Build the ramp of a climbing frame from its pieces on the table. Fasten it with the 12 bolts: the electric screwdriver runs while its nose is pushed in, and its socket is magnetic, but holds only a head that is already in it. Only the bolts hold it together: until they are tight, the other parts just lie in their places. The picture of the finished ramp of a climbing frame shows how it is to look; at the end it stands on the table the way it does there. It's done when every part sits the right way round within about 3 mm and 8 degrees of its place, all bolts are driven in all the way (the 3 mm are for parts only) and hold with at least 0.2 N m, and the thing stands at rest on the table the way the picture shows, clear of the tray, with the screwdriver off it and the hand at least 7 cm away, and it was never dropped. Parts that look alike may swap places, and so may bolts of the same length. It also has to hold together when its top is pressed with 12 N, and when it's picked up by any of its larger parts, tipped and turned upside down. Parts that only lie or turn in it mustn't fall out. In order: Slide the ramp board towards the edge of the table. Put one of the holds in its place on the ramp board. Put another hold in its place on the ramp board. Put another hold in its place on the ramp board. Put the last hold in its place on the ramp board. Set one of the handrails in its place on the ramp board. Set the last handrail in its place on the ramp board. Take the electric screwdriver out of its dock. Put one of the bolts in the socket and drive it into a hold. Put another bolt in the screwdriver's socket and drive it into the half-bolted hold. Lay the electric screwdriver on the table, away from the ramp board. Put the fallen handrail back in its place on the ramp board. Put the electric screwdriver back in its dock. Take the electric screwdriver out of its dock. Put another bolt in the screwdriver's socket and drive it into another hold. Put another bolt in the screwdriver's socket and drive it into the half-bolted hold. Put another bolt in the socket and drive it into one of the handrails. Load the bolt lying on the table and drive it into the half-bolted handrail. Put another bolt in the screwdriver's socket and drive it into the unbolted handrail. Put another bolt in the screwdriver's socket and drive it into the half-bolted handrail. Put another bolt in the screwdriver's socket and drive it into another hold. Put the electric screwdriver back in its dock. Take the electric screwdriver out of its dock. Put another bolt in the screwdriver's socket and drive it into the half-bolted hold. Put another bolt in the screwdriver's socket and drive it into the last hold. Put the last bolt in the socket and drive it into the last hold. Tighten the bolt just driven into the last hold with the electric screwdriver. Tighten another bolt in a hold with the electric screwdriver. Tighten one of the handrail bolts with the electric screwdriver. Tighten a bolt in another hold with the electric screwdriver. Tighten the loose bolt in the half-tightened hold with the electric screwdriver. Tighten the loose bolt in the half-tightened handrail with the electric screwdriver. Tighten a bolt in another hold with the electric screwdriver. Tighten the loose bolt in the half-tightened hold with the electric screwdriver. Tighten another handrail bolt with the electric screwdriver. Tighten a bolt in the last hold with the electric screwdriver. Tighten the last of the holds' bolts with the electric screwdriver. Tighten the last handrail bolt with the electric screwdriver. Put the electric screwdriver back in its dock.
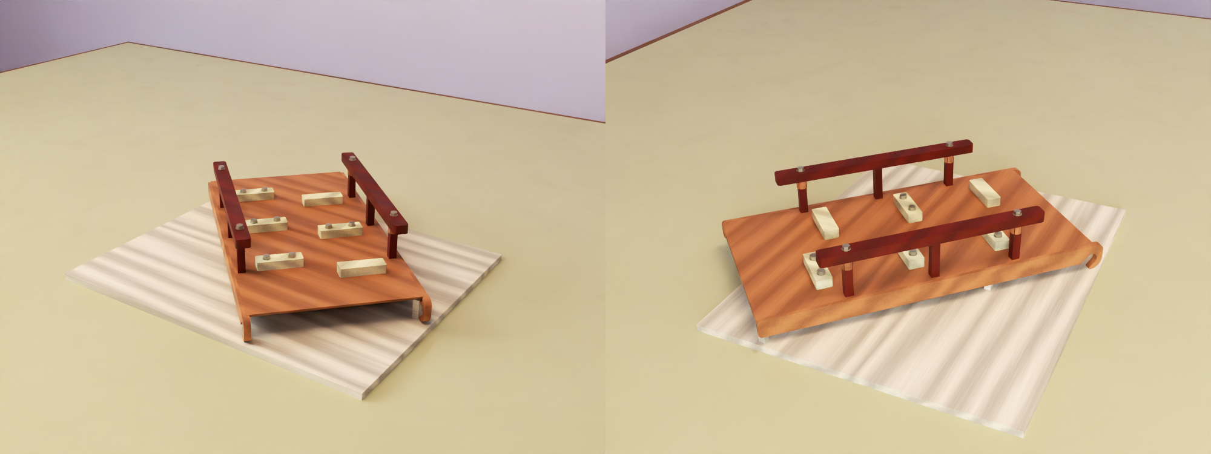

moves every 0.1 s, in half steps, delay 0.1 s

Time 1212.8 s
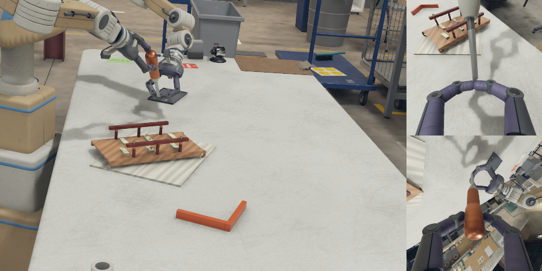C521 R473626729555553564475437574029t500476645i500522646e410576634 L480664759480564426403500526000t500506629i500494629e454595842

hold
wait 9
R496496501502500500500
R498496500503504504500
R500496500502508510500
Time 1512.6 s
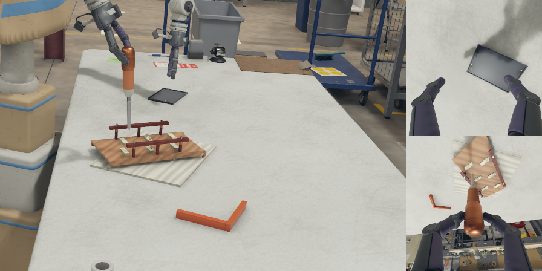C521 R461610670551586497514495599029t500476645i500521646e400534629 L487658811494598479494520598114t500566646i500435647e453572858

R498528498 L502494530526550487500
R496526501 L499496518519532492500e513486481
R494520501 L500498508509516496500
R496510501 L498498502504506499500
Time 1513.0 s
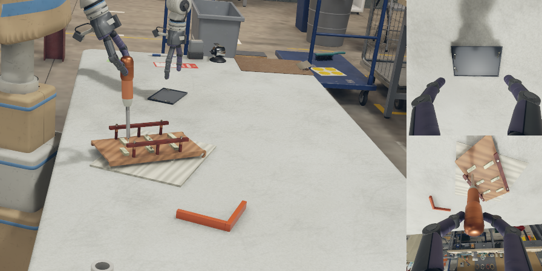C521 R461616670551586497512496599029t500476645i500521646e401538628 L488657817500600497528503596114t500566646i500435647e455567855

R498504500
R498498500
hold
hold
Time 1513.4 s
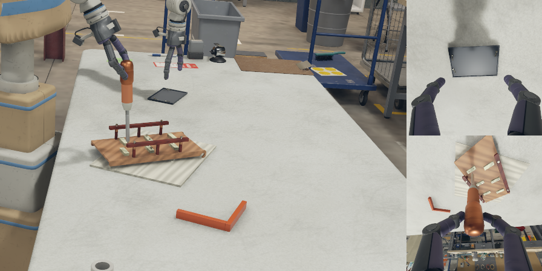C521 R461619670551586497512496599029t500476645i500521646e402539628 L489658818500600499532500595114t500566646i500435647e455567854

hold
hold
hold
hold
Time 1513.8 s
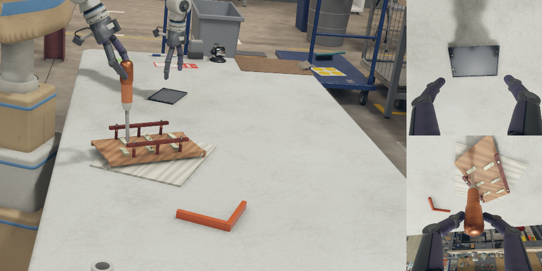C521 R460619670551586497512496599029t500476645i500521646e402539628 L488658818500600499532500595114t500566646i500435647e455567854

hold
hold
hold
hold
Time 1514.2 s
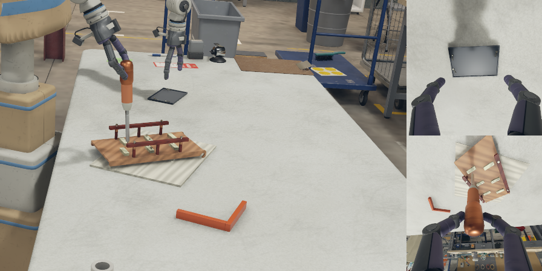C521 R460619670551586497512496599029t500476645i500521646e402539628 L488658818500600499532500595114t500566646i500435647e455567854

hold
hold
hold
hold
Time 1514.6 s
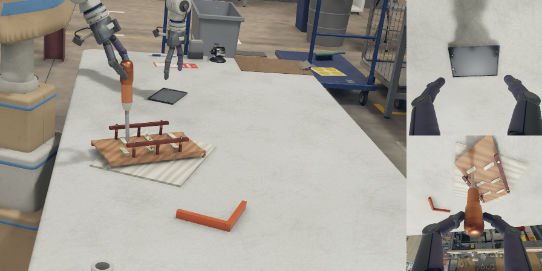C521 R460619670551586497512496599029t500476645i500521646e402539628 L488658818500600499532500595114t500566646i500435647e455567854

hold
hold
hold
hold
hold
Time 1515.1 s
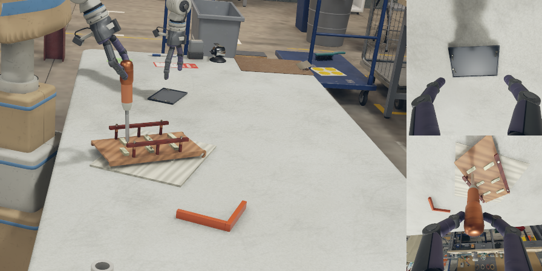C521 R460619670551586497512496599029t500476645i500521646e402539628 L488658818500600499532500595114t500566646i500435647e455567854

hold
hold
hold
hold
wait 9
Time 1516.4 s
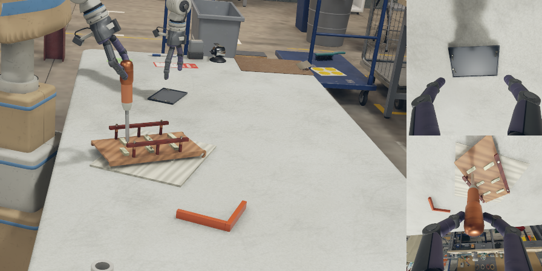C521 R460619670551586497512496599029t500476645i500521646e402539628 L488658818500600499532500595114t500566646i500435647e455567854

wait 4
R494496501
R490498502
R486500503
R484500503
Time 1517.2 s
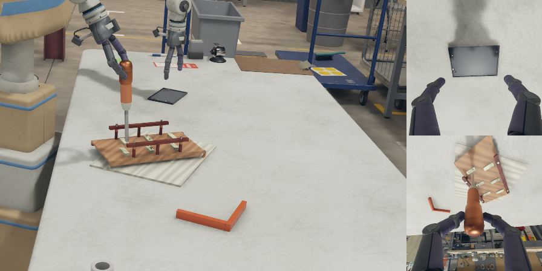C521 R460619670551586497512496599029t500476645i500521646e402539628 L488658818500600499532500595114t500566646i500435647e455567854

R485500505
R487500505
R491502504
hold
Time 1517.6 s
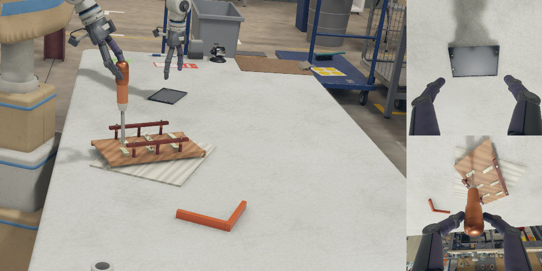C521 R457620671551586497512496599029t500476645i500521646e402539628 L488658818500600499532500595114t500566646i500435647e455567854

R498500500
R498500500
R498500500
R496500501
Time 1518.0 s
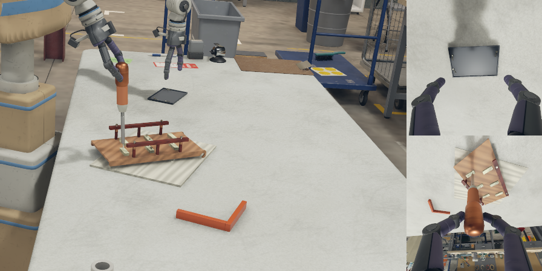C521 R457621671551586497512496599029t500476645i500521646e402540628 L488658818500600499532500595114t500566646i500435647e455567854

hold
R496498499
R498498498
hold
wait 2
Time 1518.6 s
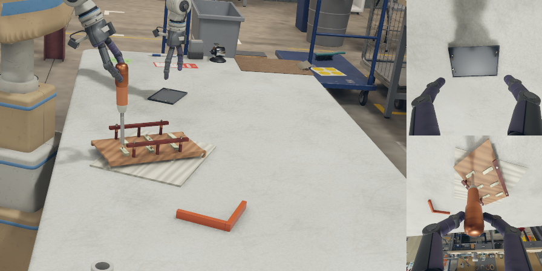C521 R457621671551586497512496599029t500476645i500521646e402540628 L488658818500600499532501595114t500566646i500435647e455567854

hold
hold
hold
hold
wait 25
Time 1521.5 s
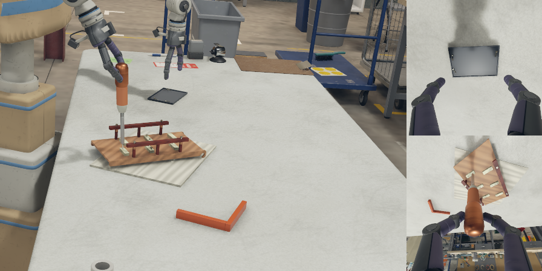C521 R457621671551586497512496599029t500476645i500521646e402540628 L488658818500600499532501595114t500566646i500435647e455567854

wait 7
R498496500
R498494500
R496492501
R496490499
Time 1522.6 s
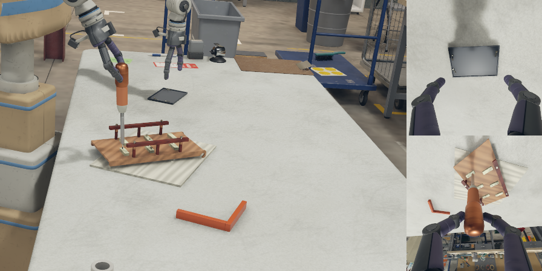C521 R457621671551586497512496599029t500476645i500521646e402540628 L488658818500600499532500595114t500566646i500435647e455567854

Re496492503
Le503496495
hold
hold
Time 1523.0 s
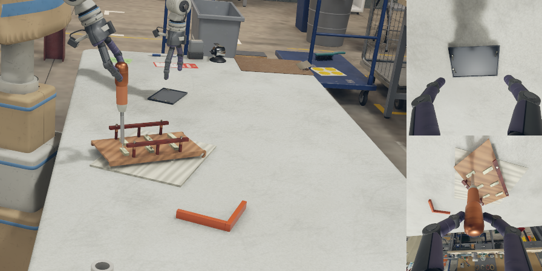C521 R457620671551586497512496599029t500476645i500521646e402539629 L488658818500600499532500595114t500566646i500435647e456567854

R496500499
R496500501
R496500501
hold
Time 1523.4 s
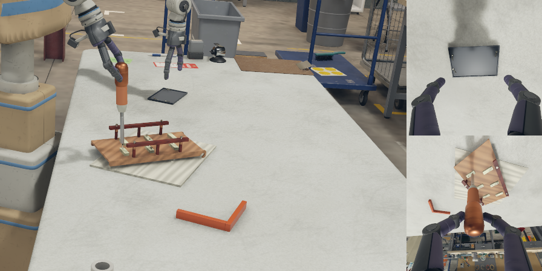C521 R457621671551586497512496599029t500476645i500521646e402539629 L488658818500600499532500595114t500566646i500435647e456566854

R498498500
R498500500
hold
hold
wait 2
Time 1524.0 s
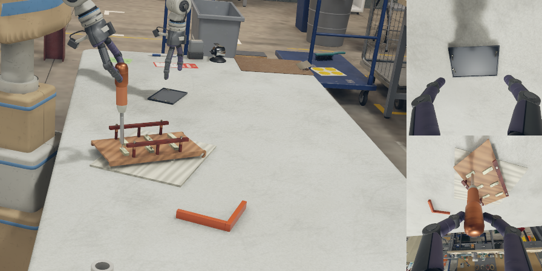C521 R457621671551586497512496599029t500476645i500522646e402539629 L488658818500600499532501595114t500566646i500435647e456566854

hold
hold
hold
hold
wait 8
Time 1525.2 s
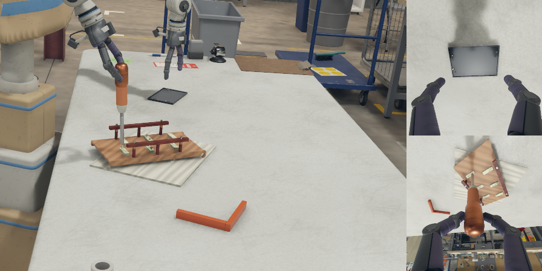C521 R457621671551586497512496599029t500476645i500522646e402539629 L488658818500600499532501595114t500566646i500435647e456566854

hold
hold
hold
hold
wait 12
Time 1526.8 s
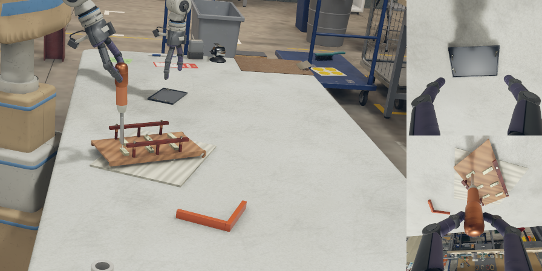C521 R457621671551586497512496599029t500476645i500522646e402539629 L488658818500600499532501595114t500566646i500435647e456566854

hold
hold
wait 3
R498498498
R498494498
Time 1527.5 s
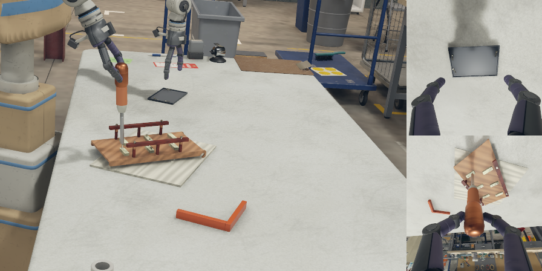C521 R457621671551586497512496599029t500476645i500522646e402539629 L488658818500600499532501595114t500566646i500435647e456566854

R500492500t500524490
R500490500
hold
hold
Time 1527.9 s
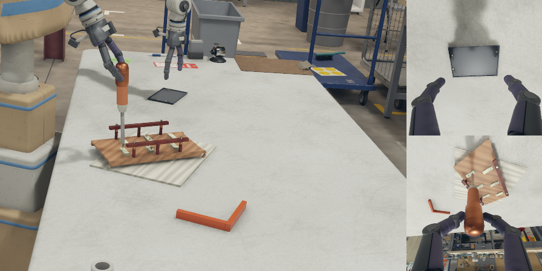C521 R457620671551586497512496599029t500476645i500522646e402539629 L489658818500600499532500595114t500566646i500435647e456566854

hold
hold
R496498499
hold
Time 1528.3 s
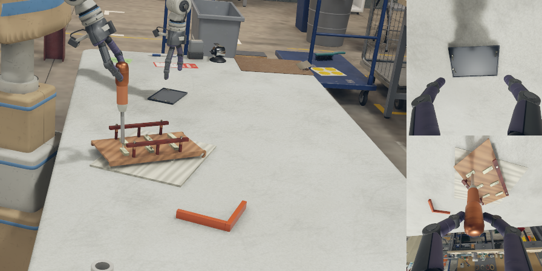C521 R457620671551586497512496599029t500476645i500522646e402539629 L488658818500600499532500595114t500566646i500435647e456566854

hold
R496498501
hold
R496500501
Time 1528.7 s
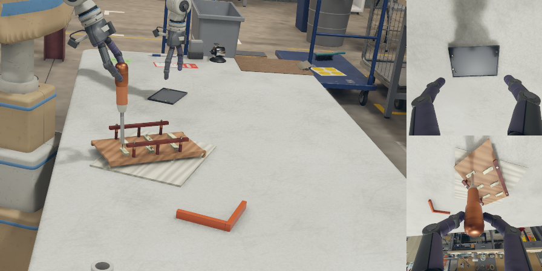C521 R457621671551586497512496599029t500476645i500522646e402539629 L488658818500600499532500595114t500566646i500435647e456566854

hold
hold
hold
hold
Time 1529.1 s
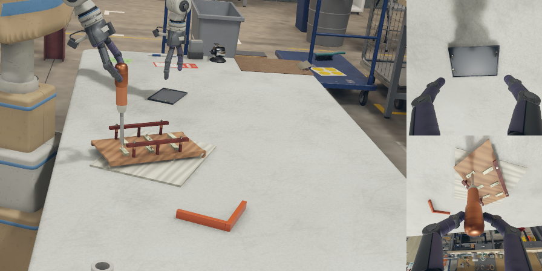C521 R457621671551586497512496599029t500476645i500522646e402539629 L488658818500600499532501595114t500566646i500435647e456566854

hold
hold
hold
hold
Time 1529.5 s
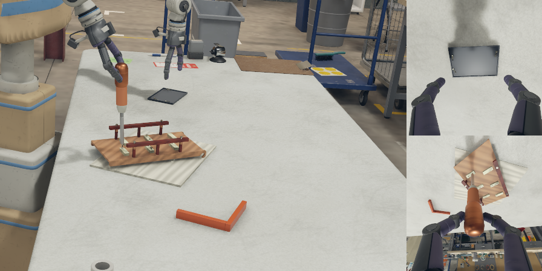C521 R457621671551586497512496599029t500476645i500522646e402539629 L488658818500600499532501595114t500566646i500435647e456566854

hold
hold
hold
hold
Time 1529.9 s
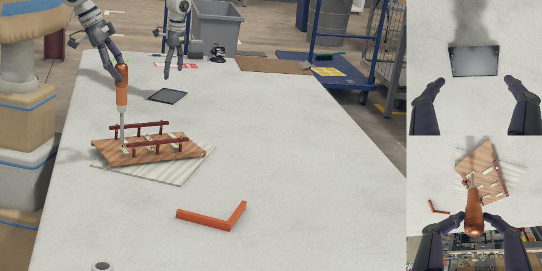C521 R457621671551586497512496599029t500476645i500522646e402539629 L488658818500600499532501595114t500566646i500435647e456566854

hold
hold
hold
hold
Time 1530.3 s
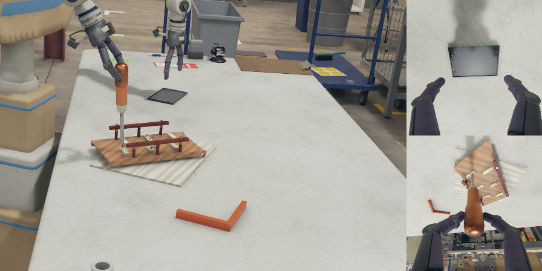C521 R457621671551586497512496599029t500476645i500522646e402539629 L488658818500600499532501595114t500566646i500435647e456566854

hold
hold
hold
hold
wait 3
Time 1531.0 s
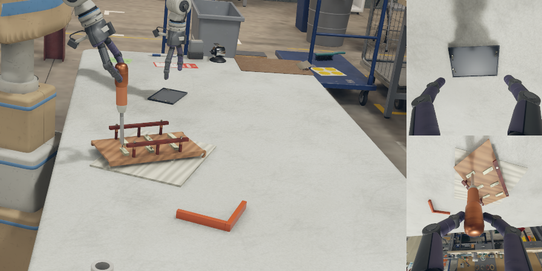C521 R457621671551586497512496599029t500476645i500522646e402539629 L488658818500600499532501595114t500566646i500435647e456566854

hold
hold
hold
hold
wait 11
